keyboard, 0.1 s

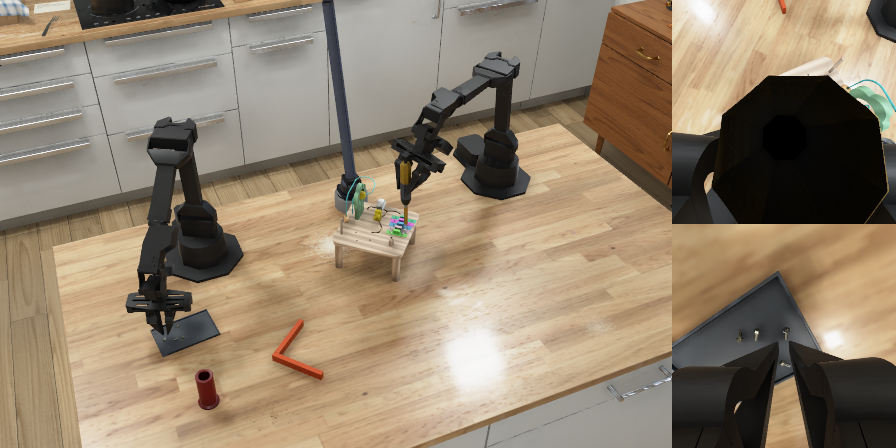R -434 1283 1193, -1 100 0, -100 -1 -2, 9. L 161 1069 1475, -33 90 -27, -66 -2 75, 28. Camera 1310, -1 63 78, 100 1 0

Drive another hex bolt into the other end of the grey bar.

R> a1 f2 s1 L> d1 f1 x5
